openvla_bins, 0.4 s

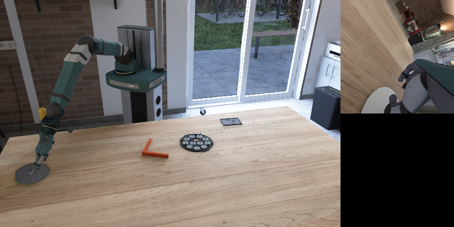R -554 220 1211, -33 86 39, 1 42 -91, 23, tips 17 21 107, 16 74 107, 6 44 74. Base. Camera 803, -1 -89 -45

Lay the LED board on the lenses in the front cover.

78 144 153 127 140 137 61 128 128 128 128 128 128 128 128 128 128 128 128
